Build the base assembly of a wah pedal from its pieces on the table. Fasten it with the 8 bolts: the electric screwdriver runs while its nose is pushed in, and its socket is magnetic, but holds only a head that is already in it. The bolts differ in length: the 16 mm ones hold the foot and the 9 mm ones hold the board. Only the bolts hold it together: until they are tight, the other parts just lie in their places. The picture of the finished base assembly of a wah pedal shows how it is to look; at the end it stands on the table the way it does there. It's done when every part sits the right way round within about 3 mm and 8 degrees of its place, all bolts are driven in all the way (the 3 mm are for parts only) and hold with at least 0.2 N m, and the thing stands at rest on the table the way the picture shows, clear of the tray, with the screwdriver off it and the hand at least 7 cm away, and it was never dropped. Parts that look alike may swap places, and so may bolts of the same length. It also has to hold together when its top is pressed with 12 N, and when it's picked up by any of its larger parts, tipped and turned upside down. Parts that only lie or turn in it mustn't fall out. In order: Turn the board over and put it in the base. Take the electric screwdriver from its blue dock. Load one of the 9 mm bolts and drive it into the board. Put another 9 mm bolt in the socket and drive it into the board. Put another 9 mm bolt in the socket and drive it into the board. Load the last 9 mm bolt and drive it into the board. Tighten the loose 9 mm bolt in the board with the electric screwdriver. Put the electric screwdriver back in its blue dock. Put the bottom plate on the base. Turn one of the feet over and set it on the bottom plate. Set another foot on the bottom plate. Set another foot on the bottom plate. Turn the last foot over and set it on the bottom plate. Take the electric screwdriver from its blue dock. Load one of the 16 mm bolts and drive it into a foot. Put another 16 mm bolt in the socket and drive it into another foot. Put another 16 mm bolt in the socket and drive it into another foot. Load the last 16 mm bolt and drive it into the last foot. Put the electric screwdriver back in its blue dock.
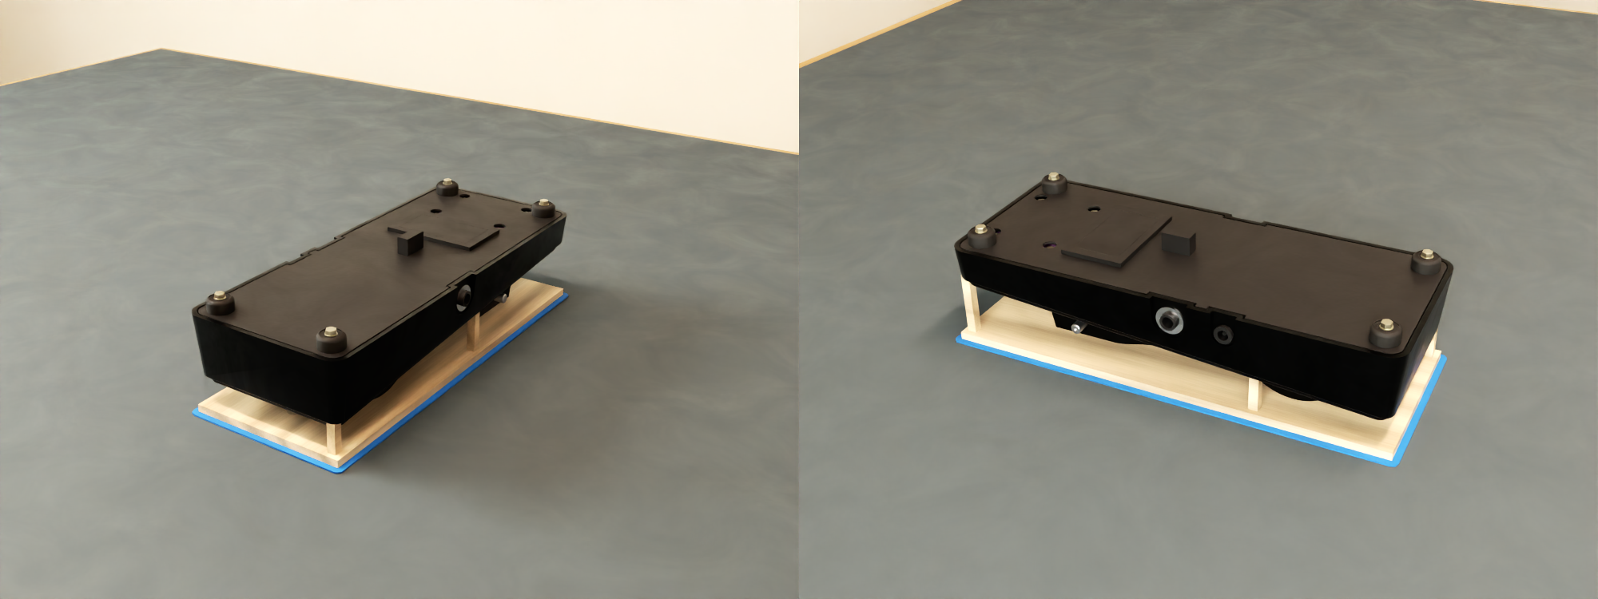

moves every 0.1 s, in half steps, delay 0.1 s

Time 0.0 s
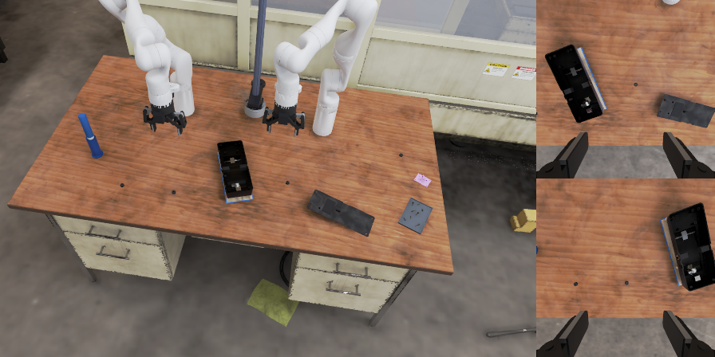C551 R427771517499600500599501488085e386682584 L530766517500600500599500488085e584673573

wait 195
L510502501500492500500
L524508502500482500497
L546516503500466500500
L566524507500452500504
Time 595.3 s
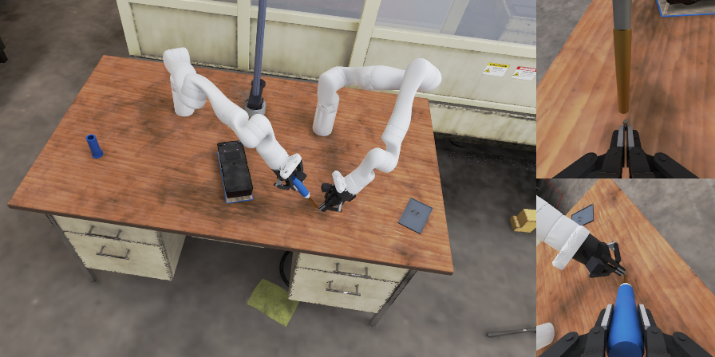C551 R545791481551586507444539427030e452735532 L576835486449586492485500599002e645714543

R506504504
R506502502
R506502500
R506504502
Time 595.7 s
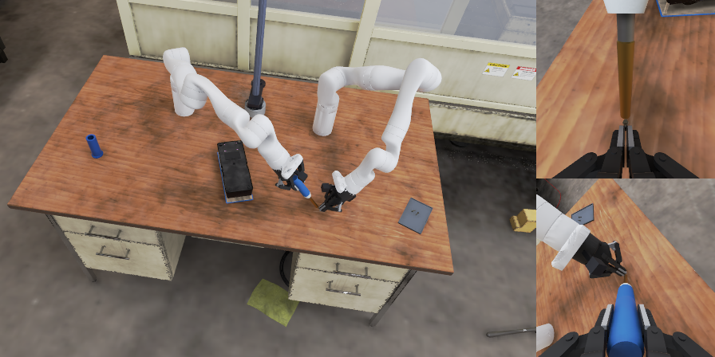C551 R547792481551586507444539427030e453735532 L576835486449586492485500599002e645714543

R506506502 L500498500
R504504500
hold
R502500500
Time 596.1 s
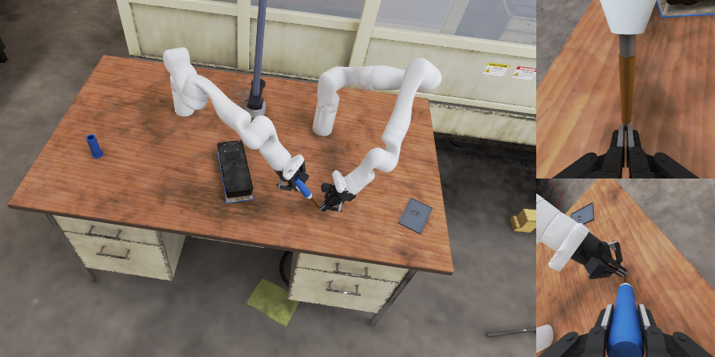C551 R547794482550586507444539427030e453736532 L576835486449586492485500599002e645714543

hold
R502500500
hold
R500500500
R502500500
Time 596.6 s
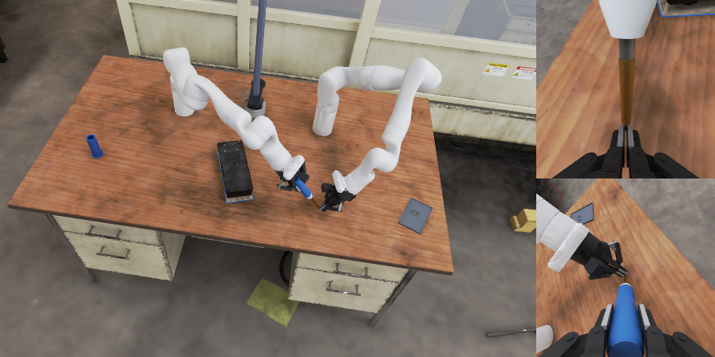C551 R548794482551586507444539427030e453736532 L576835486449586492485500599002e645714543

L500500500
R502502500
hold
R500498500 L500498500
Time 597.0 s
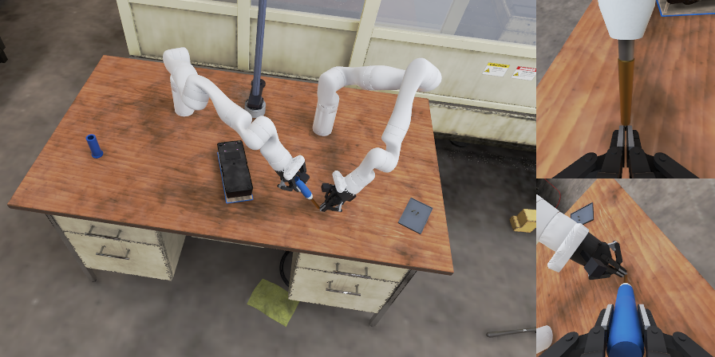C551 R548794482550586507444539427030e453736532 L576835486449586493485500599002e645714543

hold
hold
hold
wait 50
R498500502
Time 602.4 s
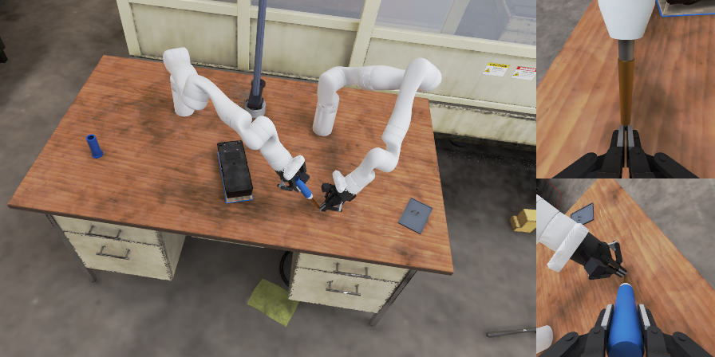C551 R548794482551586507444539427030e454736532 L576835486449586493485500599002e645714543

hold
hold
R500500500
R502500500504508500500
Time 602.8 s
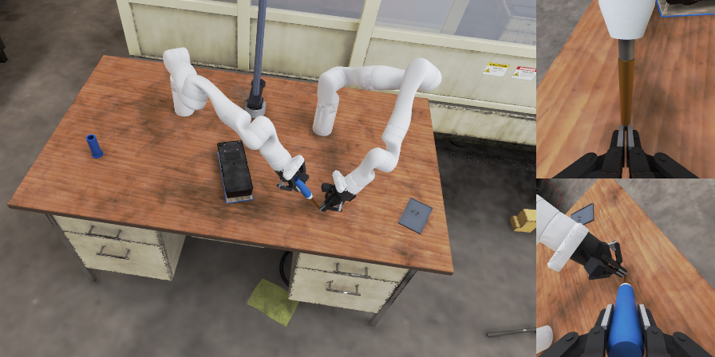C551 R548794482551586507444539427030e453736532 L576835486449586493485500599002e645714543

R502500500510520501500
R502500500516528501500
R500500498518530501500
R502500500518532503500
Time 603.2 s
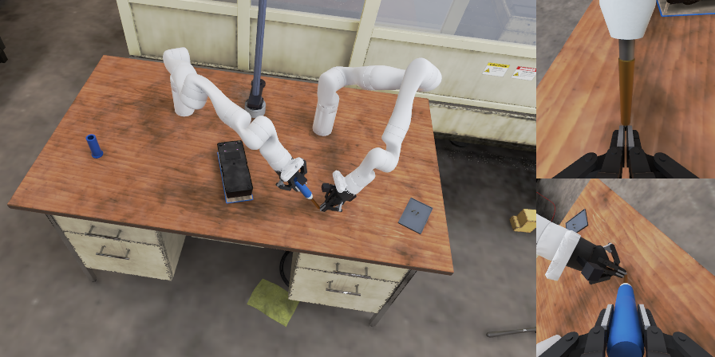C551 R548794482551586507432545442030e453736532 L576835486449586492485500599002e645714543

R502500502518532503500
R500500502518532503500
R498500500518530501500
R498502500518530501500
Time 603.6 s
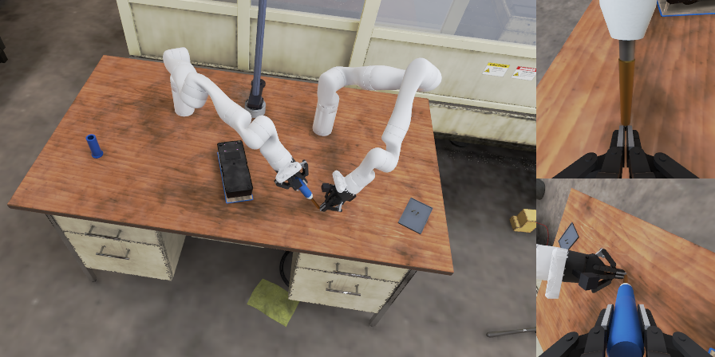C551 R548794482551586506421549463030e453734532 L576835486449586493485500599002e645714543

R498502498518532501500
R500500498518532503500
R500498498518530503500
R500498498518530503500
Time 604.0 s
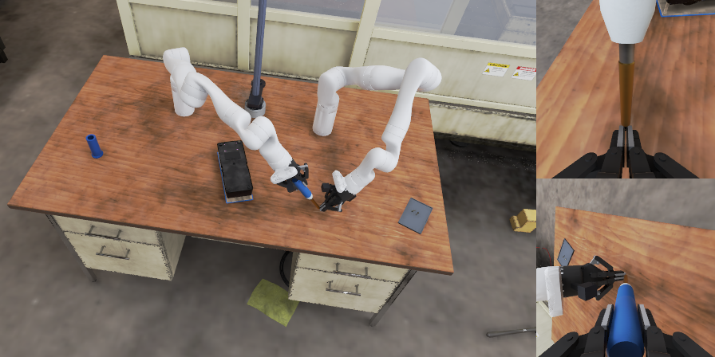C551 R548794482551586506415551488030e452734532 L576835486449586492485500599002e645714543

R500498500518532503500
R500498500518532503500
R502500502518532503500
R500500500518530503500
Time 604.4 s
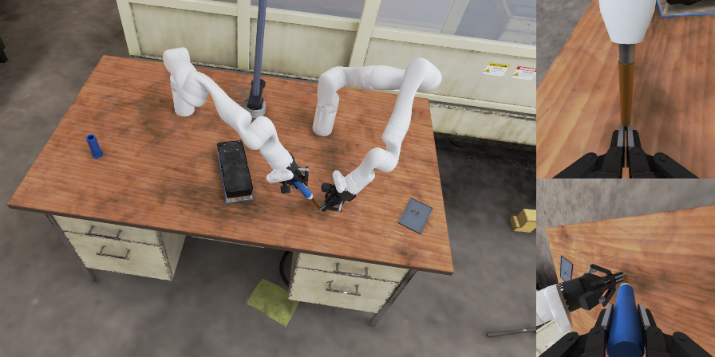C551 R548795482551586506415549518030e453733533 L576835486449586492485500599002e645714543

R500500502518530503500
R500500502518532503500
R498502500518532501500
R498502500518530501500
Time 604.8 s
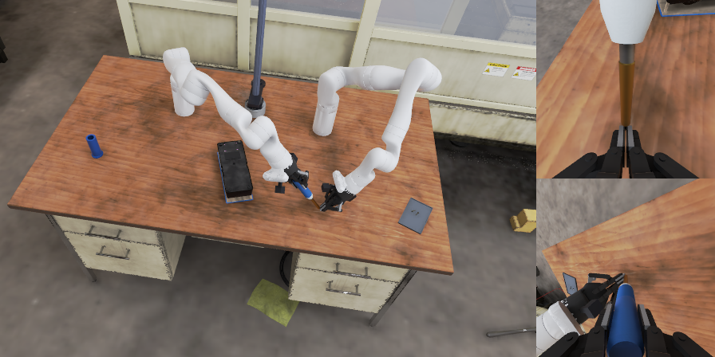C551 R548795482550586506421543543030e453732533 L576835486449586493485500599001e645714543

R498500500514524503500
R502500500508512503500
hold
hold
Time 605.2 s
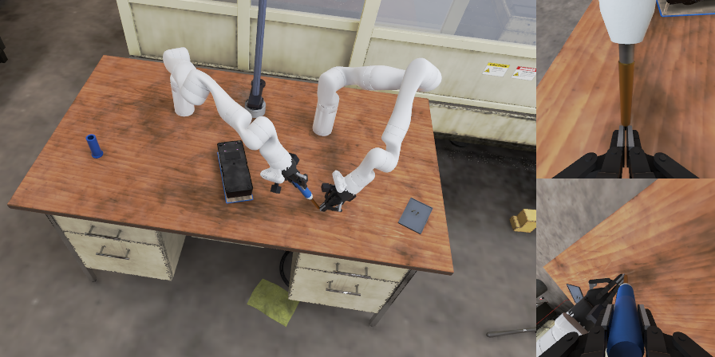C551 R548795482550586506426539555030e454733533 L576835486449586493485500599002e645714543

hold
hold
hold
Re528466528
hold
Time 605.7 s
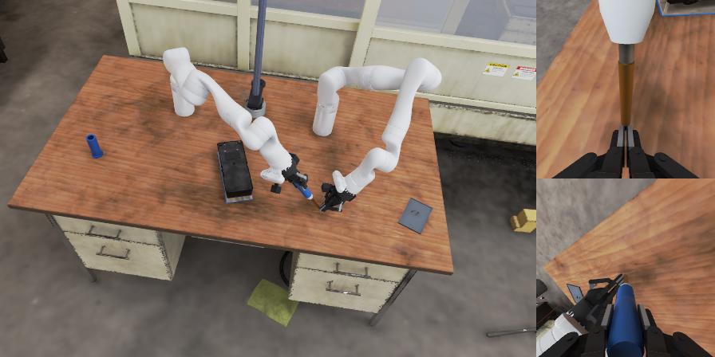C551 R548795482550586506426539555030e454732534 L576835486449586493485500599002e645714543

hold
hold
hold
hold
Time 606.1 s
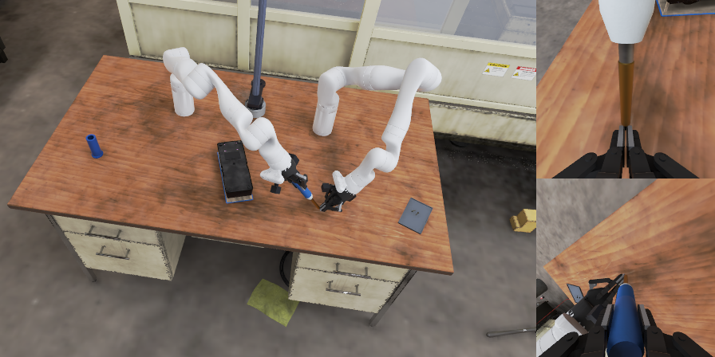C551 R548795482550586506426539554030e457728537 L576835486449586493485500599002e645714543

hold
hold
hold
hold
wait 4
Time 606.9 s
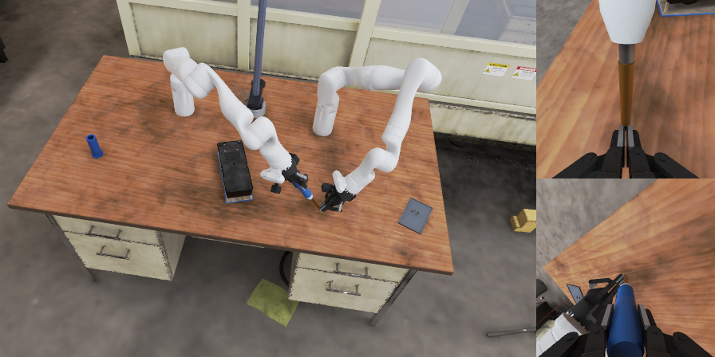C551 R548795482550586506426539554030e457728537 L576835486449586493485500599002e645714543

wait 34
L500500500500500500504
hold
L500500500
hold
hold
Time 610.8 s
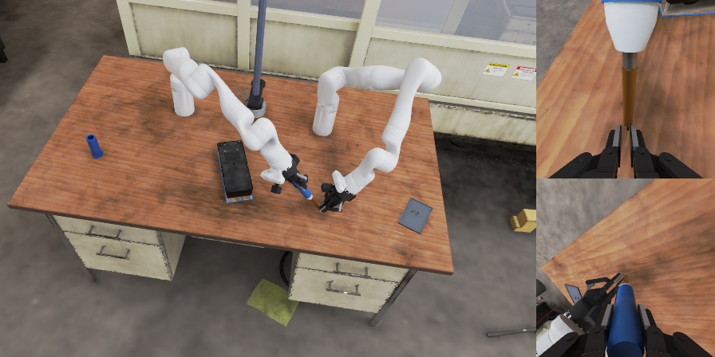C551 R548796482550587506426539554030e458729537 L576835486449586492485500599010e645714543

hold
hold
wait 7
R498496500 L502498500
R488482501498498500500 L512488503502496500500
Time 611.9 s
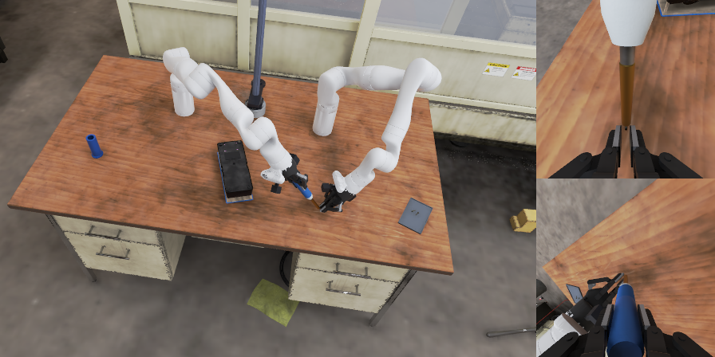C551 R548795482550586506426539554030e458728537 L576835486449586493485500599010e645714543

R476464500496494502500 L524476502506490500500
R458442501488482505500 L538474501512476501500
R448432504481466509500 L546482501518464499500
R443434508475456510500 L550492502522454500500
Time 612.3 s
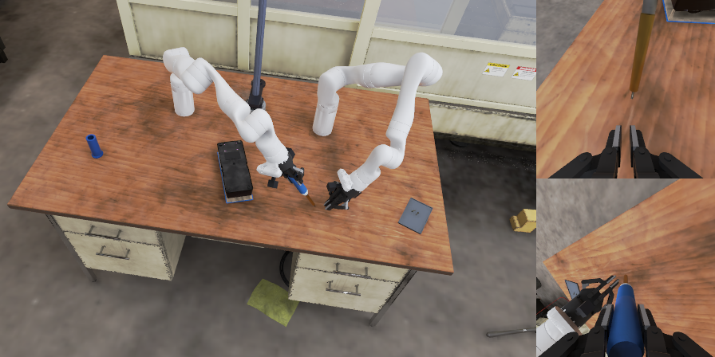C551 R540785483546589505418540541030e455722539 L583831487451587491470492595010e645709548

R445442510475450512500 L548496501524452502503
R447450514475448512500e493480510 L550500502526450502500
R445454516477448514500 L550500500526448502500
R443458516477448512500 L546500499524448502496
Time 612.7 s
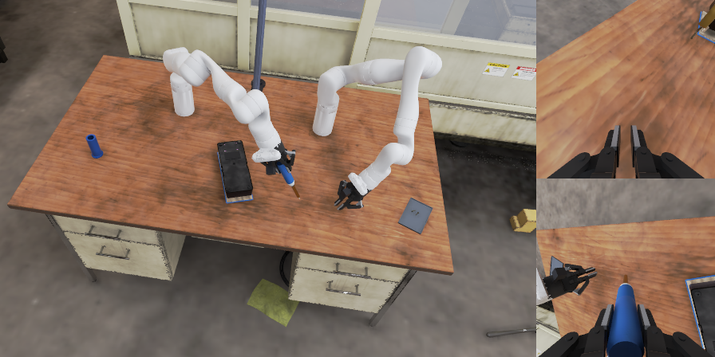C551 R528774485536593504407536501030e453717542 L593830487453588489438476575013e643705550

R441466518481448513500 L548502501524450502500
R437478518483448515500 L548500501522450502500
R432486519483448515500 L550502502522450502500
R426490519485446513500 L550500502522450502500
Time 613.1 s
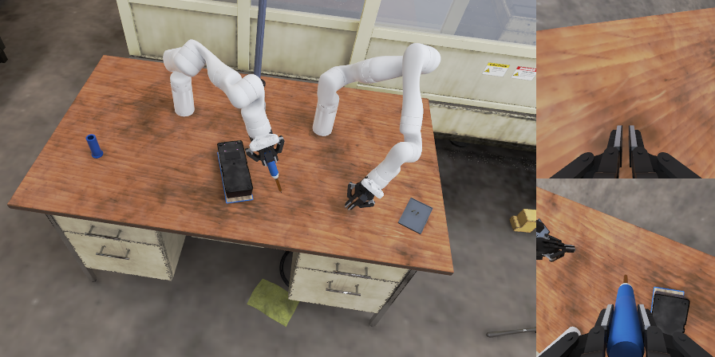C551 R515769488525597502411524461030e447709546 L603830487456589487417465542007e641703552

R424496519487446513500 L550498500522450502500
R422500518489446515500e451470515 L548500501522450504500
R424498521489446515500 L550500502522448504500
R424496523491446515500 L552500502522448504500
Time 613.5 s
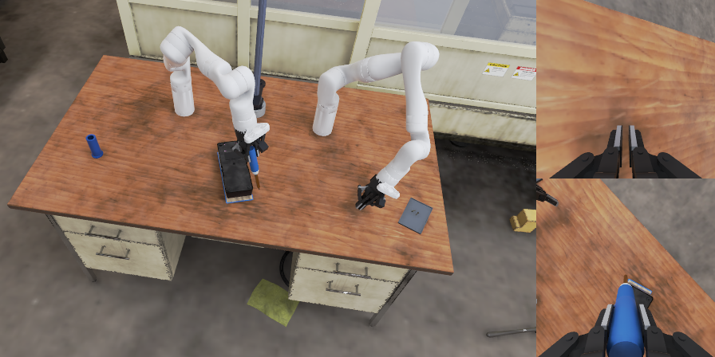C551 R500768492514599501432510428030e436701550 L613830488459590486409459503007e639701552

R428498523495446516500 L552498500520446503500
R430502519495448516500 L552500500522444504500
R441514516497456512500 L554502502522442506500
R453522511499466510500 L554502500522442506500
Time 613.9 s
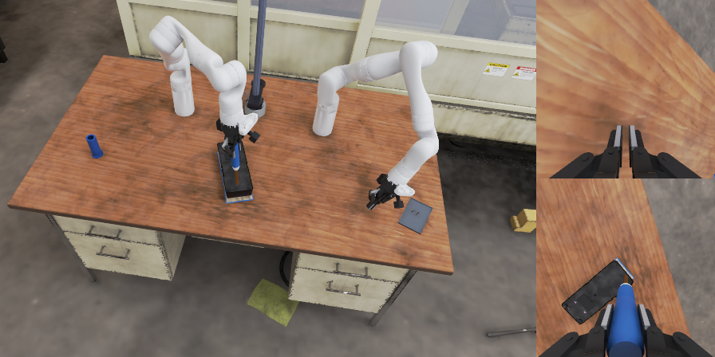C551 R487769496504600500459502409030e430696553 L623830488462591484416459465007e638700551

R471528508502480506500 L556504502522442506500
R488522505500492502500 L550502500520442507500
R496512500 L552502500520442505500
R502502500 L554500502520442505500
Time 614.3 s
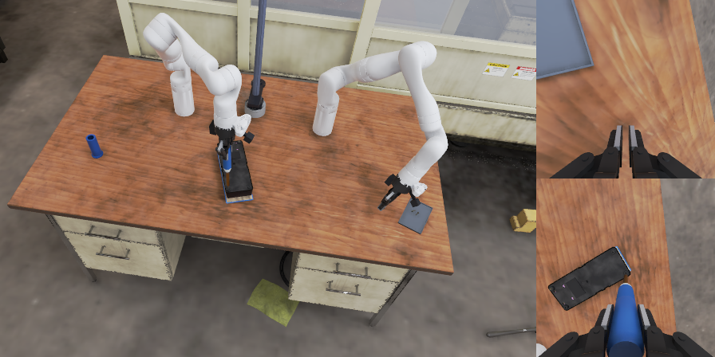C551 R482774497501600500471500404030e426695554 L636830488465592481445464424007e636701550

L554500502520442507500
L558500502520440507500
R500500500500500502500 L554500502517440509500
L554498500517442509500
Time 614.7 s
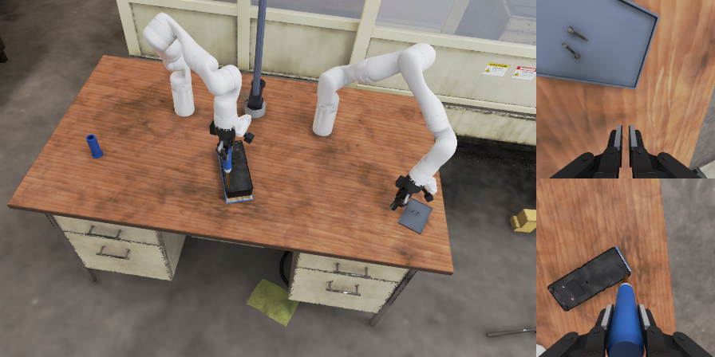C551 R482774497501600500471500404030e426695554 L647830488468593480485474405007e636702547

L558500500517442509500
L556500500516440507500
L554500502515440509500
L556500500515440509500
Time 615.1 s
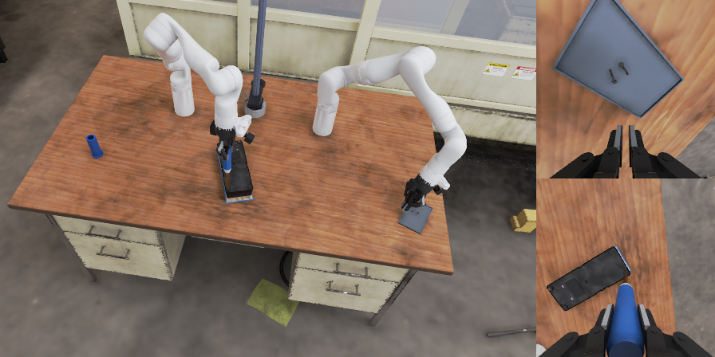C551 R482775497500600500471500404030e426695554 L658830488471593478524485404007e637704546

L552504500515444509500
L548510499513448509500
L540514501509456509500
L532522502508466507500
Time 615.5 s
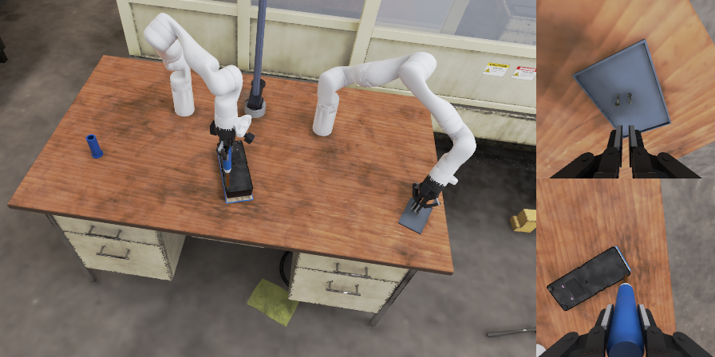C551 R482775497501600500471500404030e426695554 L668831488474594477560497420007e638708543

L520526501506478504500
L510526499
L504518500
hold
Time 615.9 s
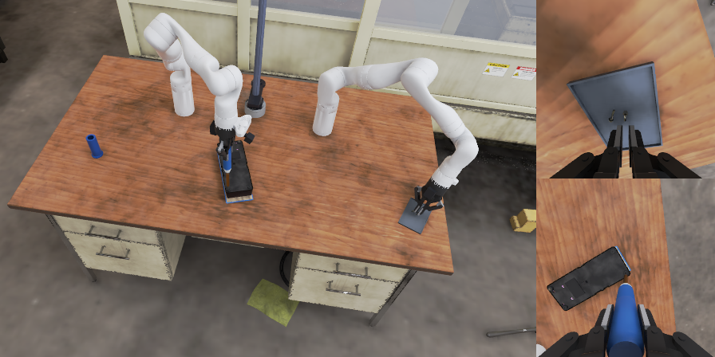C551 R482775497501600500471500404030e426695554 L672836489474594476570501429007e641712541

L500500500
hold
L500500500500498500500
hold
hold
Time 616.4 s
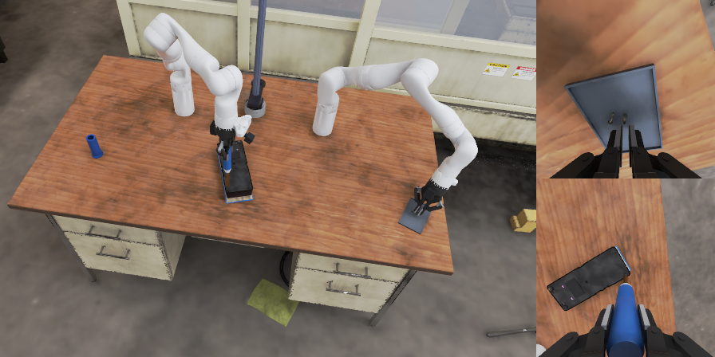C551 R482775497501600500471500404030e426695554 L672837489475594476571501429007e641712541

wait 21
R502498498
R506500494502500500500
R506502494
R502504498
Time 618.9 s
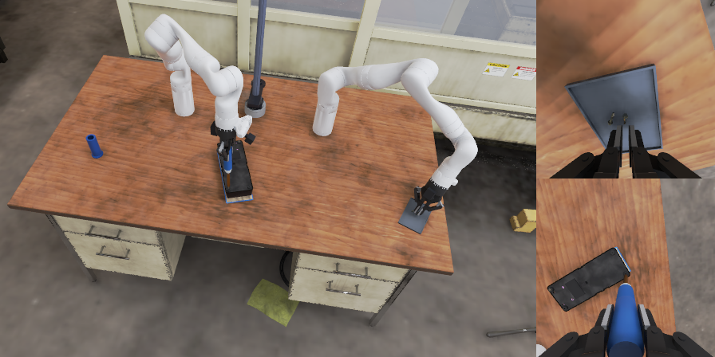C551 R483775497500600501471501404030e428696553 L672837489475594476571501429007e641712541

R500502500
R500502500
hold
R500502500
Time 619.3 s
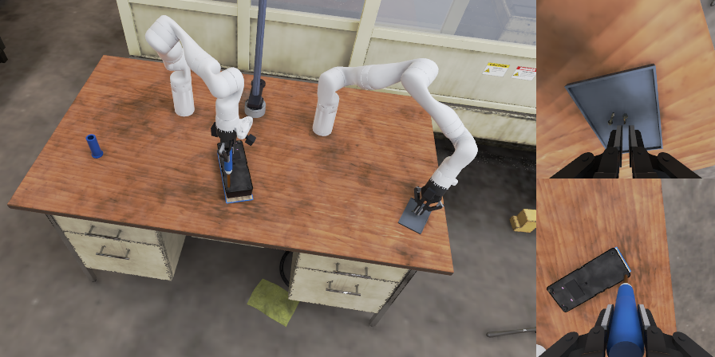C551 R483776496500600501471501404030e427696553 L672837489475594476571501429007e641712541

R500504500
hold
R500502500
R500502502
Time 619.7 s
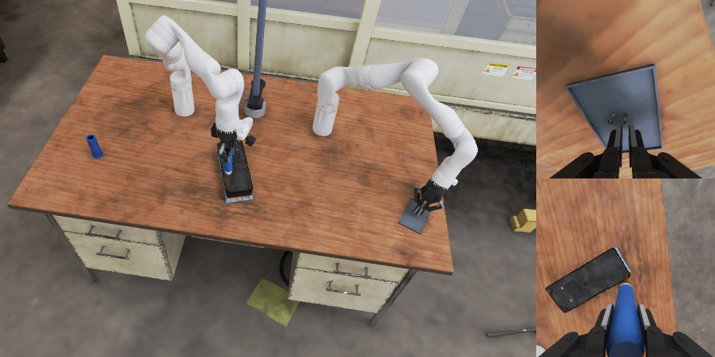C551 R483776496500600501471501404030e427696552 L672837489475594476571501429007e641712541

R500504502
R500502500
R502500498
R504502498
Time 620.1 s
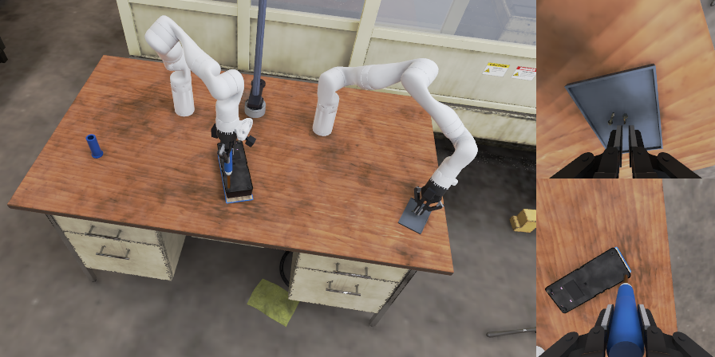C551 R483777496500600501471501404030e427696552 L672837489475594476571501429007e641712541

R502504500
R498502500
R496502500
R494502498
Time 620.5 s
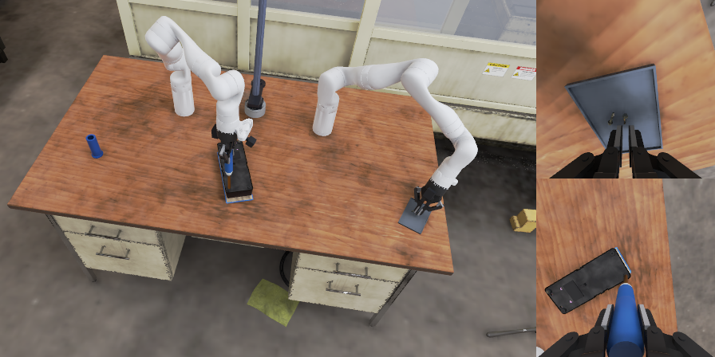C551 R483778496501600501471501404030e427696552 L672837489475594476571501429007e641712541

R496502500
R500500500
R502500502
R504500504
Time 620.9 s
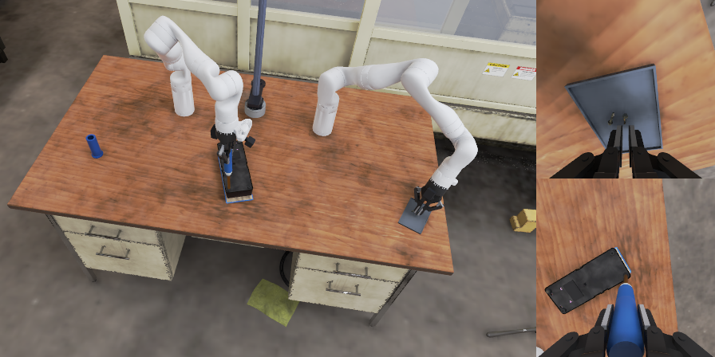C551 R483778496501600501471501404030e427696552 L672837489475594476571501429007e641712541

hold
R500500500
R498500496
R500500494
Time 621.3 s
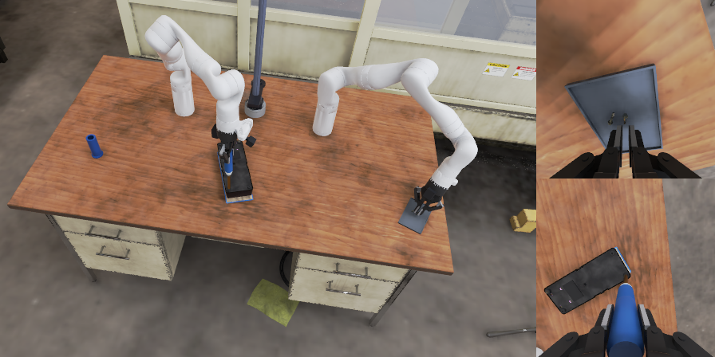C551 R483778496500600501471501404030e427696552 L672837489475594476571501429007e641712541

R500500498
R500498502
hold
hold
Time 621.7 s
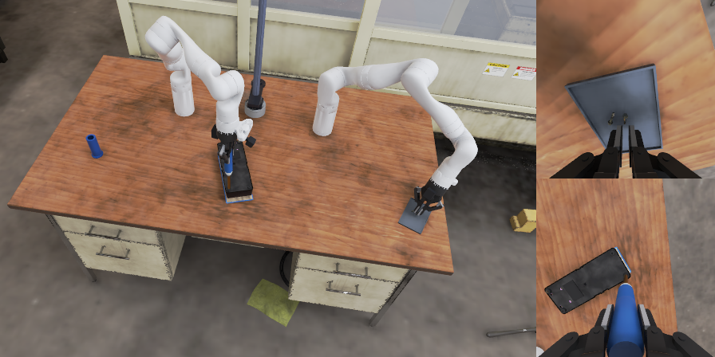C551 R483778497501600501471501404030e427696552 L672837489475594476571501429007e641712541

hold
hold
hold
Re545472539
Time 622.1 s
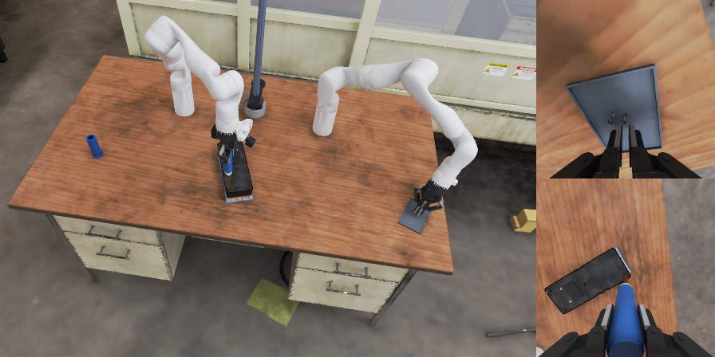C551 R483778496501600501471501404030e427696552 L672837489475594476571501429007e641712541

hold
hold
hold
hold
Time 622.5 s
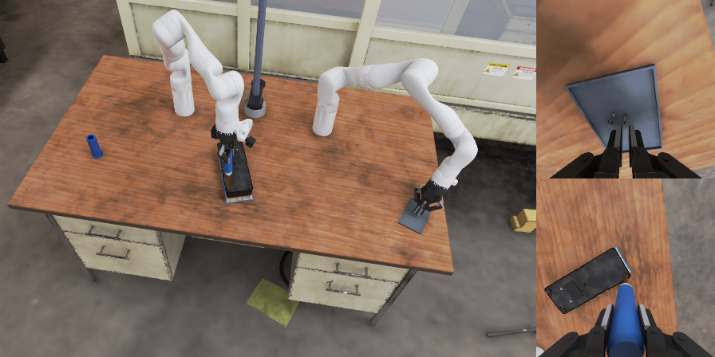C551 R483778496500600501471501404030e433693557 L672837489475594476571501429007e641712541

hold
hold
hold
hold
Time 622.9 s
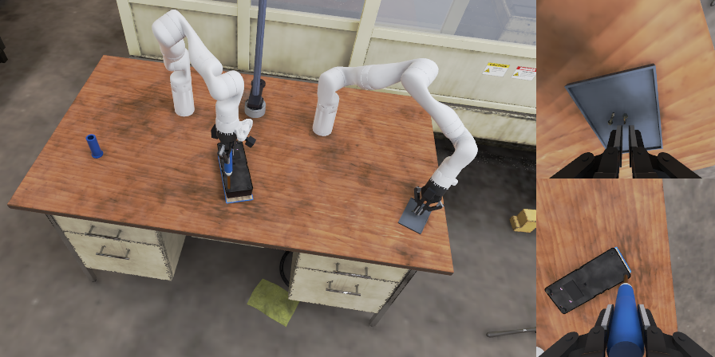C551 R483778496501600501471501404030e433693557 L672837489475594476571501429007e641712541

hold
hold
hold
hold
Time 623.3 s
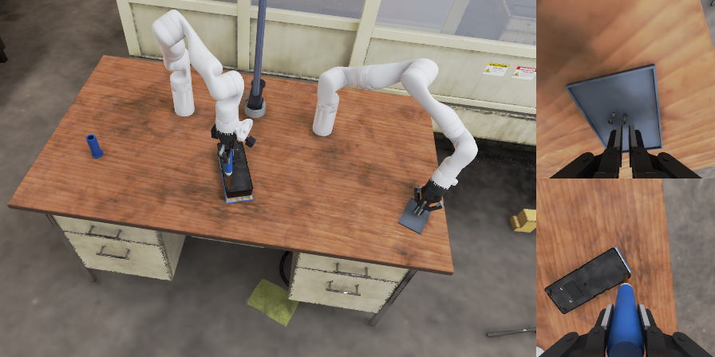C551 R483778496501600501471501404030e433693557 L672837489475594476571501429007e641712541

hold
hold
hold
hold
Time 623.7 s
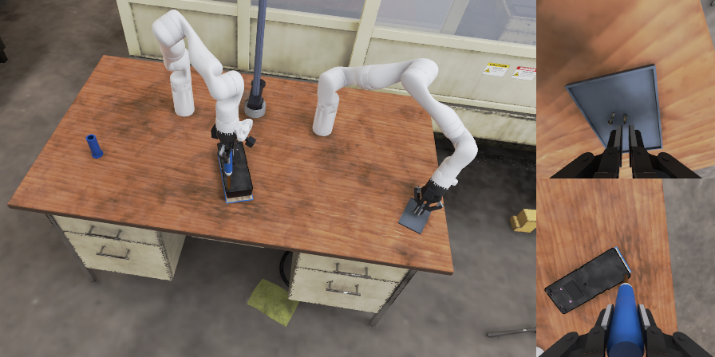C551 R483778496501600501471501404030e433693557 L672837489475594476571501429007e641712541

hold
hold
hold
hold
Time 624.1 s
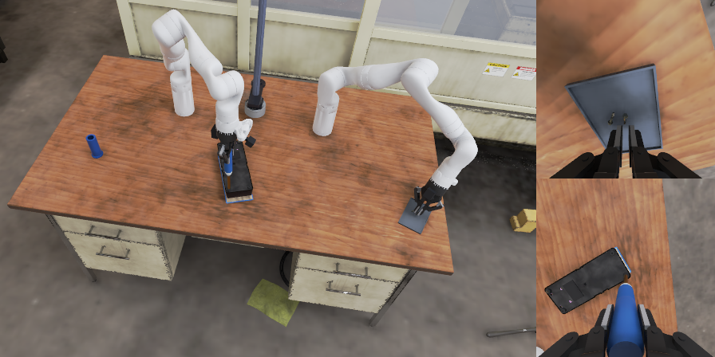C551 R483778496501600501471501404030e433693557 L672837489475594476571501429007e641712541

hold
hold
hold
hold
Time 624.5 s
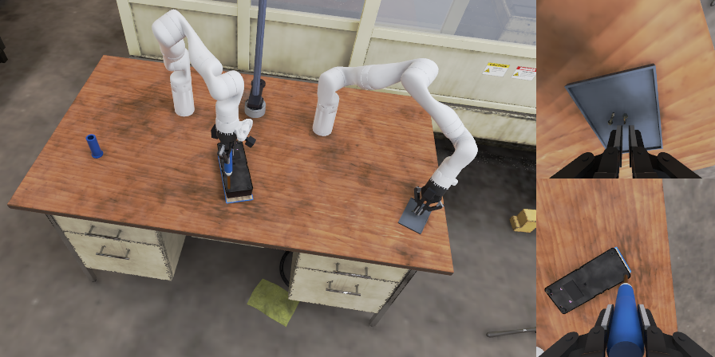C551 R483778496501600501471501404030e433693557 L672837489475594476571501429007e641712541

hold
hold
hold
hold
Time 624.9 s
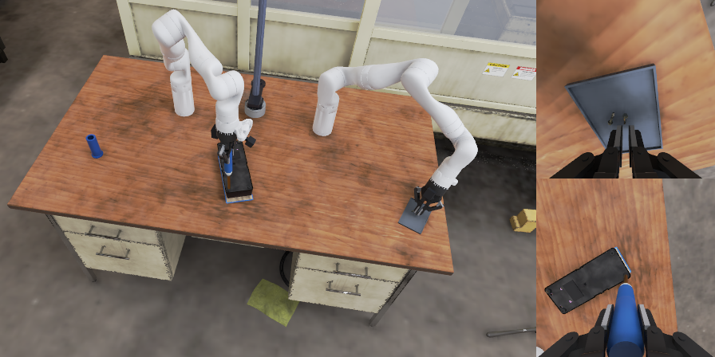C551 R483778496501600501471501404030e433693557 L672837489475594476571501429007e641712541

hold
R500500500
R500504500
R500508500
